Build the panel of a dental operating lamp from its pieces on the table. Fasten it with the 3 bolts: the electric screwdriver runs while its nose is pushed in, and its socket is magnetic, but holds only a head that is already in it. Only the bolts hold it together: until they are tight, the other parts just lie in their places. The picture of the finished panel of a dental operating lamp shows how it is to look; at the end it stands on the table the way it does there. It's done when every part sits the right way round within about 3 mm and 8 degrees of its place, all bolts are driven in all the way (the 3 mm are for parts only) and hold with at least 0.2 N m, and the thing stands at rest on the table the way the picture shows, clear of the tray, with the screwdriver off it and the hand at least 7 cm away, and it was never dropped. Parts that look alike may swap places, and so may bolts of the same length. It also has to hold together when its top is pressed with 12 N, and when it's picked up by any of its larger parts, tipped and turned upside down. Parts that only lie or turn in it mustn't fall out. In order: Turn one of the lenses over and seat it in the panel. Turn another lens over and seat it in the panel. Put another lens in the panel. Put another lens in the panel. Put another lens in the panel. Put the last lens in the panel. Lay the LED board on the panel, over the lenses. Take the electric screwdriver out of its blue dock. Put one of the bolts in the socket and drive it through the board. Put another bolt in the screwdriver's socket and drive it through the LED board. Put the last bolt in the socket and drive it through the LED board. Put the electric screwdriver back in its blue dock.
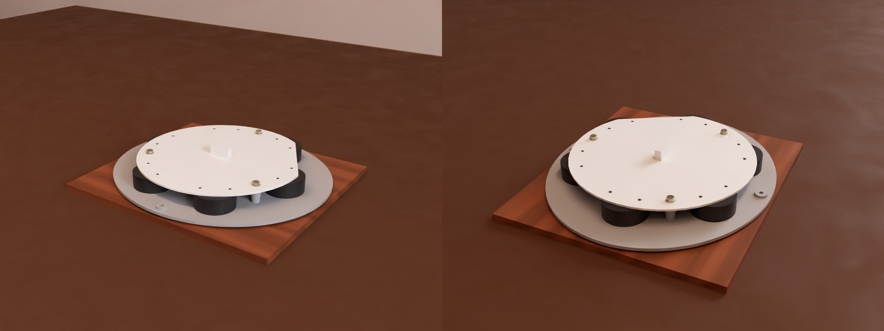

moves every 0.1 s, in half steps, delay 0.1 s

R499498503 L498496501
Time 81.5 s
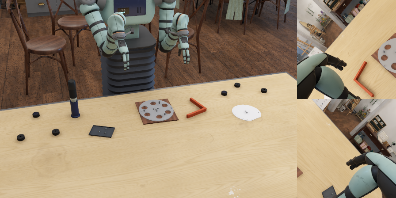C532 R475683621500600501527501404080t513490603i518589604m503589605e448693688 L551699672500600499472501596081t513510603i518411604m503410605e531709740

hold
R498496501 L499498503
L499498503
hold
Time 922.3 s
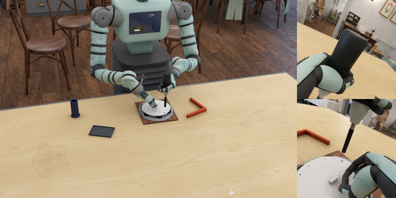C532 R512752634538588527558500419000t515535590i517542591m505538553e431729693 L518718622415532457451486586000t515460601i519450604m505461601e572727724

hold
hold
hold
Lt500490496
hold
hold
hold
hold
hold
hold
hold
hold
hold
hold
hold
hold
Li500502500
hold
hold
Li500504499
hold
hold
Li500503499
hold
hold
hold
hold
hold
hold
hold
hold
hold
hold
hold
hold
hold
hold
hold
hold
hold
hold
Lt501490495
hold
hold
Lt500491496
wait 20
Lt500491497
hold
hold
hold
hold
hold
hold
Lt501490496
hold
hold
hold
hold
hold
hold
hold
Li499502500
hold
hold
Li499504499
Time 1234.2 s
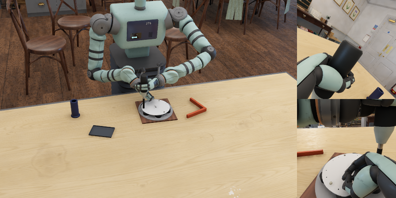C532 R512752652574566508510500401000t512542586i517539590m506537562e422746718 L489721635401516507506498600000t517459601i520450604m505464601e590704701

Lm499503499
Lm499504498
hold
Lm500502499
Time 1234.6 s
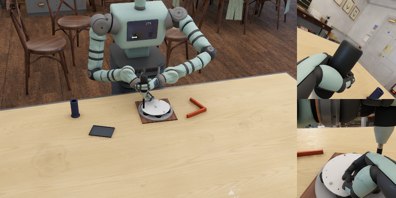C532 R512752652574566508510500401000t512542586i517539590m506537562e422746718 L489721635401516507506498600000t517459601i520450604m505464601e590704701

Lm500501500
hold
Lm499503498
hold
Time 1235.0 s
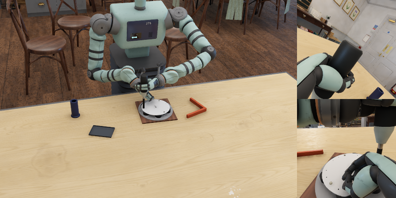C532 R512752652574566508510500401000t512542586i517539590m506537562e422746718 L489721635401516507506498600000t517459601i520450604m505463601e590704701

Lm500502499
Lt503490496m501498502
hold
Lm501501499
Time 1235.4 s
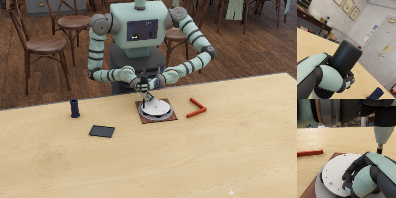C532 R512752652574566508510500401000t512542586i517539590m506537562e422746718 L489721635401516507506498600000t517459601i520450604m504463601e590704701

Lm500505497
Lm500505496
hold
hold
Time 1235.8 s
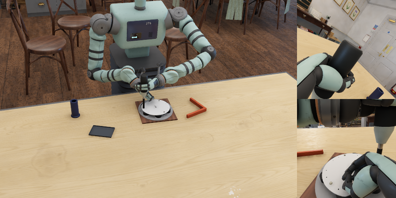C532 R512752652574566508510500401000t512542586i517539590m506537562e422746718 L489721635401516507506498600000t517460602i520450604m505464600e590704701

Lm499503499
hold
hold
hold
hold
hold
hold
hold
hold
hold
Lt501490495
hold
hold
Lt502490496
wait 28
R498500501
R494506499
R492510498
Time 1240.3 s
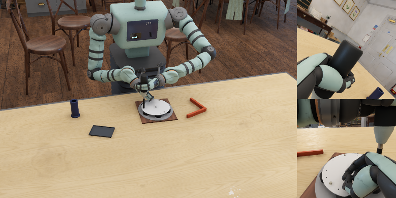C532 R512752652574566508510500401000t512542586i517539590m506537562e422746718 L489721635401516507506498600000t517460602i520450604m505464600e590704701

R490510499 L499496503
R493510500
R498508501 Lm499502499
R499506503
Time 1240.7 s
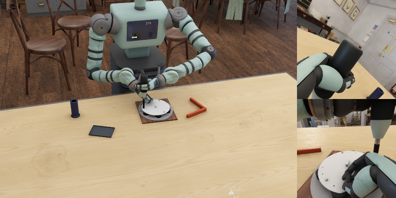C532 R510755652574566508510500401000t512542586i517539590m506537562e420746718 L489721635401516507506498600000t518460602i520450604m505464600e590704701

R499504503
Lm501498502
Lm501497502
Lm501499501
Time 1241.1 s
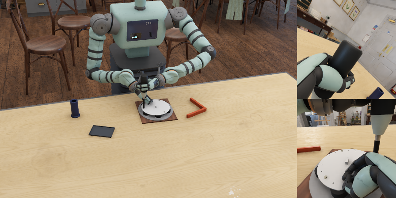C532 R510757652574566508510500401000t512542586i517539590m506537562e420746718 L489721635402516507506498600000t517460601i520450604m504464601e590703701

Lm500504498
Lm500505497
hold
hold
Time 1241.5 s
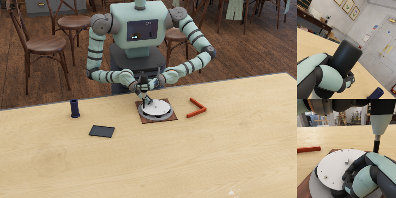C532 R510757652574566508510500401000t512542586i517539590m506537562e420746718 L489721635402516507506498600000t518459601i520450604m505463601e590704701

Lt501490496m499504497
hold
Lm499503498
R501500502 Lm500500501
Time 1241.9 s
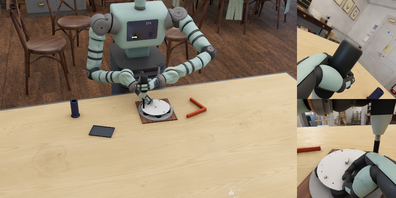C532 R510757652574566508510500401000t512542586i517539590m506537562e420746718 L489721635402516507506498600000t517459602i520450604m504465600e590704701

Lm501498503
R499500503 Lm501498502
R501502502 Lm500502499
Li500504499m500505497
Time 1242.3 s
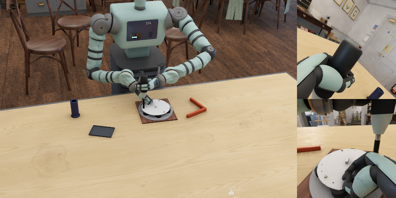C532 R510757652574566507510500401000t512543586i517539590m506537562e420746718 L489721635402516507506498600000t517459602i520450604m505462603e590703701

R500502500
R500504500
Lm499505497
hold
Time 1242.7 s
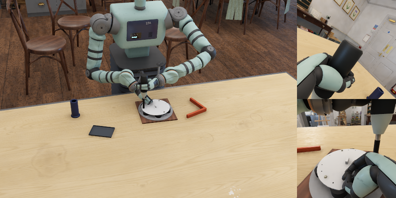C532 R510757652574566507510500401000t512542586i517539590m506537562e420746718 L489721636402516507506498600000t517460602i520450604m505463601e590703701

Lm499504498
R501502502 Lm501499501
Lt502490496
Lm500502499
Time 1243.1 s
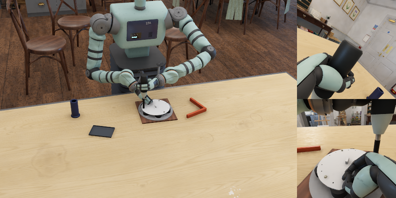C532 R510757652574566507510500401000t512542586i517539590m506537562e420746718 L489721635402516507506498600000t517459602i520450604m505463601e590703701

Lm499505497
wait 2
Re526506524
Lm499503498
hold
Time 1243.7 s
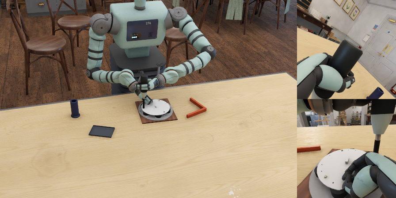C532 R510757652574566507510500401000t512542586i517539590m506537562e422747721 L489721635402516507506498600000t517460602i520450604m505464601e590703701

R499504503
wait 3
Lt503486493i499506498m499504498
Lt504475484i498512495m499509494
Lt504472481i497514494m498511493
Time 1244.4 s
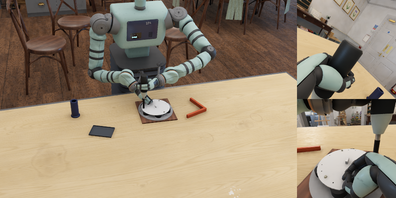C532 R510757652574566507510500401000t512543586i517540590m506537562e423747722 L489721635401516507506498600000t518459601i521450604m505464600e590703701

Lm499509494
Lt504476484m499506497
Li497514494
hold
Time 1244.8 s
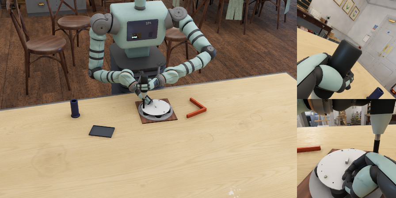C532 R510757652574566507510500401000t512543586i517540590m506537562e423747722 L489721635401516507506498600000t517457600i520451604m504466599e590703701

L501494502m499507496
hold
L499490503
L499488503
L499490503
L499492503m499506496
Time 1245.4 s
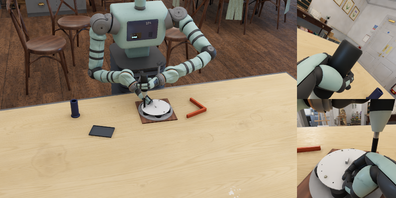C532 R510757652574566507510500401000t512543586i517540590m506537562e423747722 L489720636401516507506498600000t517457600i520451604m504467599e590703701

L499492503
L499490503
L499488503i497515494
L498486501m499505497
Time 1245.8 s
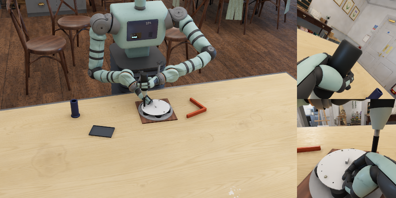C532 R510757652574566507510500401000t512543586i517540590m506537562e423747722 L489719636402516507506498600000t517457600i520451604m504467598e590704701

L498486501
L499488503i497515493
hold
hold
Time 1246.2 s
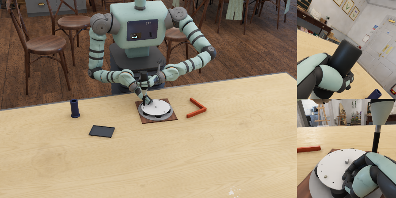C532 R510757652574566507510500401000t512543586i517540590m506537562e423747722 L489717636402516507506498600000t517457600i519451604m504467598e590704702

hold
Li499516492
hold
Li498515493
Li495511495
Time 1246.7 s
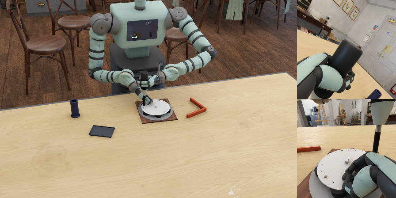C532 R510757652574566507510500401000t512543586i517540590m506537562e423747722 L489717636402516507506498600000t517457600i523453603m504467599e590704702

Li494510496
Li495512495m499505498
Li497515494
Lt504477485i498516493
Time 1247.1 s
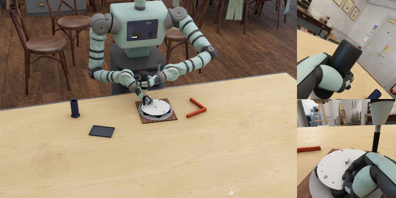C532 R510757652574566507510500401000t512543586i517540590m506537562e423747722 L489717636402516507506498600000t517456600i519450604m504466599e590704702

Lm499506496
Li495514494
Li495512495
Li495513494m499505497
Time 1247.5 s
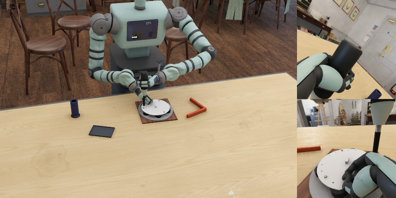C532 R510757652574566507510500401000t512543586i517540590m506537562e423747722 L489717636402516507506498600000t517456600i521451604m504467599e590704702

Li497516493
hold
Li497516492
hold
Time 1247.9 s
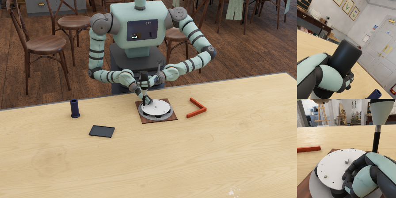C532 R510757652574566507510500401000t512543586i517540590m506537562e423747722 L489717636402516507506498600000t517456600i520451604m504467599e590704702

hold
Li501518491m500504498
Lt505476484i503515494m500504498
hold
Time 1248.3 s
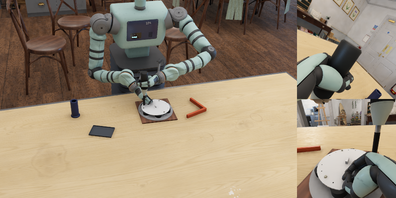C532 R510757652574566507510500401000t512543586i517540590m506537562e423747722 L489717636402516507506498600000t517457600i519451604m504467599e590704702

hold
Li495515493
Lt505477485
Lm500504498
hold
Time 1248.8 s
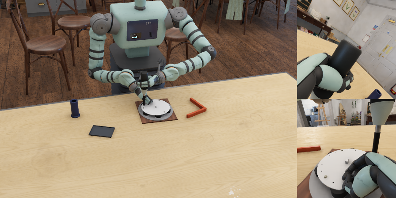C532 R510757652574566507510500401000t512543586i517540590m506537562e423747722 L489717636402516507506498600000t517456600i517450604m504467599e590704702

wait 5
Lt504478486
hold
Li501517492m500503498
hold
hold
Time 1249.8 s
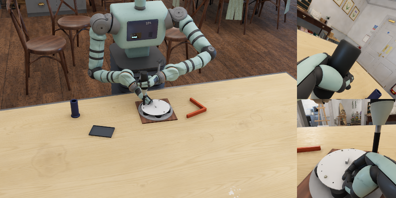C532 R510757652574566507510500401000t512543586i517540590m506537562e423747722 L489717636402516507506498600000t518456600i517450604m504466599e590704702

Li498518491
hold
hold
Li501517493m500503499
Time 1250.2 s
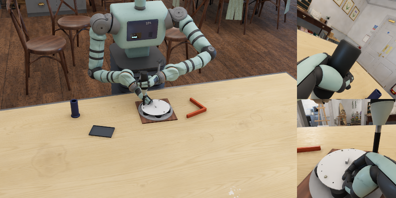C532 R510757652574566507510500401000t512543586i517540590m506537562e423747722 L489717636402516507506498600000t518456600i515451603m504466599e590704702

Li503516493
hold
Lt503478487i501517492
Li494519490m500504498
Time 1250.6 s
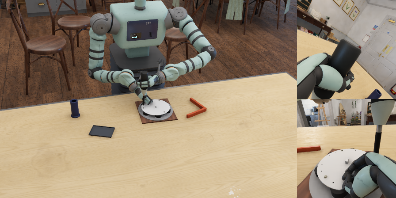C532 R510757652574566507510500401000t512543586i517540590m506537562e423747722 L489717636402516507506498600000t519456600i523451604m504466600e590704702

Lm500505497
Lt504477486i493519490
Li497518491m500504498
hold
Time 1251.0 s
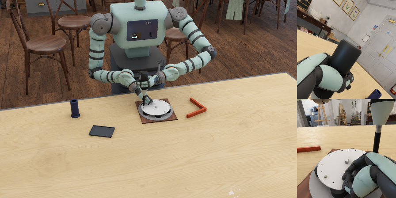C532 R510757652574566507510500401000t512543586i517540590m506537562e423747722 L489717636402516507506498600000t518457600i518451603m504466600e590704702

hold
Lt505478486i496520490
Li495520489
hold
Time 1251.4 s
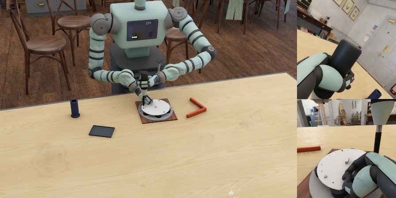C532 R510757652574566507510500401000t512543586i517540590m506537562e423747722 L489717636402516507506498600000t518457600i521451603m504466600e590704702

Li497519490
Lt504478487
Li497520490
Li496520489
hold
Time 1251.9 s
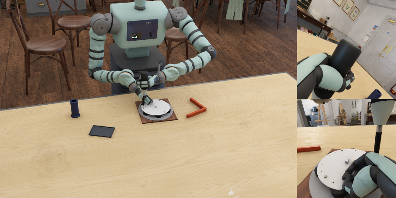C532 R510757652574566507510500401000t512543586i517540590m506537562e423747722 L489717636402516507506498600000t519457600i520451604m504466600e590704702

Li498519490
hold
hold
hold
hold
hold
hold
hold
hold
Lt503478487
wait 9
Lm500504497
hold
hold
R500502500 L499494503t503482490i498517492m500501500
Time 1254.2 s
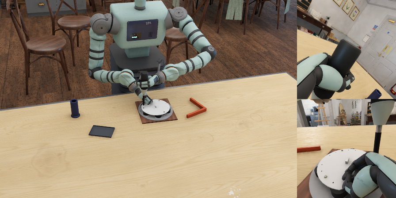C532 R510757652574566507510500401000t512543586i517540590m506537562e423747722 L489717636402516507506498600000t519457600i518451603m504467599e590704702

R500498500 L499488503t503485492i498516492m500500501
R497490502 L498482501t502486494i497515493m500499502
R491480505 L498476501t502487494i496514493
R479476508t503494504 L499470503t502488494i501510496
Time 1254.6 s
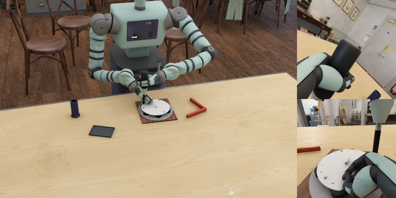C532 R510756652574567508510500401000t512542587i517540591m506537562e423747722 L489715635402516507506498600000t518458601i517451603m504464601e590704702

R465478512 L499468506t502487494i499510496m500502499
R456480516t502491504i499507501 L498474504t502488495i498511496
R449482517t502491504 L498482504t501489495i499510496m500502498
R448484518t503490504 L499486503
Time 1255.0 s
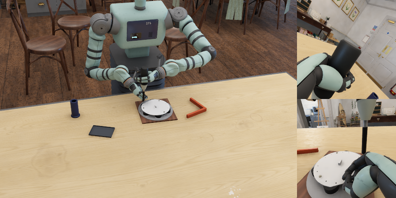C532 R501752654574566507510500400000t512541587i517541590m506537562e417746724 L489710635402516507506498600000t518459601i518451604m504464602e590704702

R451486519t503491504i499507502
R458490516t503492502i499506501 Lm500501500
R472492512t501495501i499504500
R485494507
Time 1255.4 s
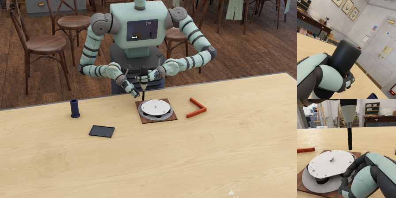C532 R491749657574566507510500400000t514531590i516548592m506537562e407743728 L489709635402516507506498600000t518459601i518451604m504464601e590704702

Lm500502499
Li499509496
hold
L499496503
hold
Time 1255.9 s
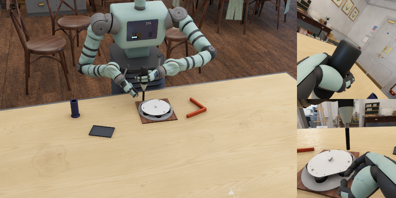C532 R490749658574566507510500401001t514529591i515550592m506537562e405742729 L489709635402516507506498600000t518458601i518451603m504464602e590704702

Lt502490496i500509497
hold
hold
Lt502489495m500503498
Li499510496
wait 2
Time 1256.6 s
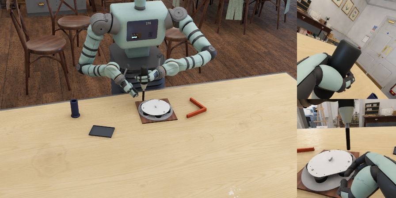C532 R490749658574566508510500401001t514529591i515550592m506537562e405742729 L489709635402516507506498600000t518459601i519451604m504464601e590704702

hold
hold
hold
hold
hold
hold
hold
hold
Lt502489495
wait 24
Lt503489495
hold
hold
hold
hold
Lt502489495
hold
hold
hold
hold
hold
hold
hold
hold
hold
hold
hold
hold
hold
hold
hold
hold
hold
hold
hold
hold
hold
hold
Lt501489495
hold
hold
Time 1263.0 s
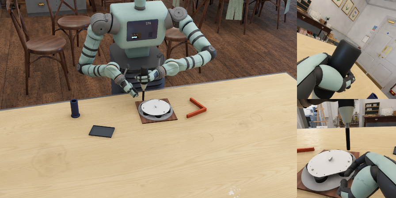C532 R490749658574566508510500401001t514529591i515550592m506537562e405742729 L489709635402516507506498600000t519459601i519451604m504465601e590704702

Lt502489495
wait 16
Lm500503498
hold
Lm500502499
Lm500499501
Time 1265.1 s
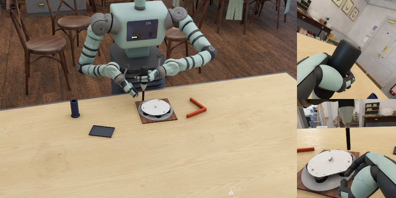C532 R490749658574566508510500401001t514529591i515550592m506537562e405742729 L489709635402516507506498600000t519459601i519451604m504465600e590704702

hold
Lm500501500
hold
Lm500503498
hold
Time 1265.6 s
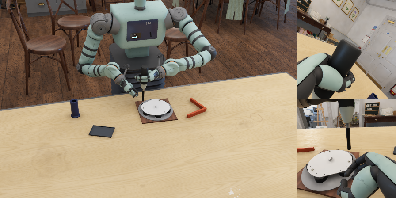C532 R490749658574566508510500401001t514529591i515550592m506537562e405742729 L489709635402516507506498600000t519459601i519451604m505463601e590704702

Lm500501499
Lm500499501
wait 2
Li498509497m499502499
Lm499503498
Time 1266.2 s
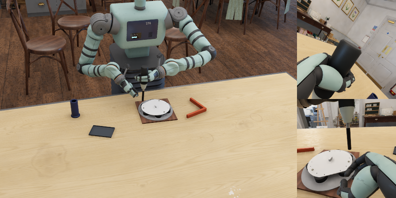C532 R490749658574566508510500401001t514529591i515550592m506537562e405742729 L489709635402516507506498600000t519459601i519451604m505462602e590704702

hold
Lm500504497
hold
hold
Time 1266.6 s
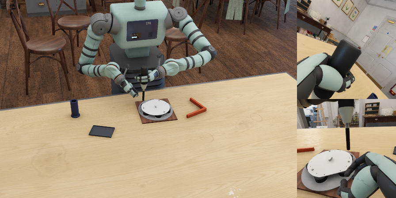C532 R490749658574566508510500401001t514529591i515550592m506537562e405742729 L489709635402516507506498600000t518459601i518450604m504464600e590704702

Lm500503499
hold
Lm500502500
Lm500498501
